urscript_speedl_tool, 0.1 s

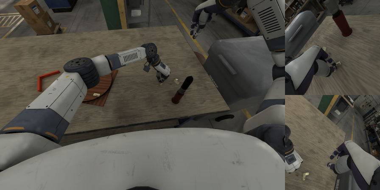R 233 239 458, 0 100 0, -13 0 99, 4, tips 15 33 124, 16 61 125, 6 44 74, -10 40 66, -21 40 59. L 125 511 401, 0 100 0, -96 0 27, 0, tips 15 -40 124, 17 -52 126, 7 -44 64, -10 -41 58, -21 -40 52. Base. Camera 532, 0 87 50, 100 0 0

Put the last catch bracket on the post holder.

speedl(in_tool([0.000, 0.000, 0.000, 0.00, 0.00, 0.00]), a=5) # right
rq_move(244) # right
set_thumb([0.000, 0.000, 0.000]) # right
set_index([0.000, 0.000, 0.000]) # right
set_middle([0.000, 0.000, 0.000]) # right
set_ring([0.000, 0.000, 0.000]) # right
set_little([0.000, 0.000, 0.000]) # right
speedl(in_tool([0.000, 0.001, -0.072, 0.00, 0.00, 0.00]), a=5) # left
rq_move(255) # left
set_thumb([0.000, 0.000, 0.000]) # left
set_index([0.000, 0.000, 0.000]) # left
set_middle([0.000, 0.000, 0.000]) # left
set_ring([-0.009, -0.007, -0.006]) # left
set_little([0.000, 0.000, 0.000]) # left
set_base([0.000, 0.000, 0.00])
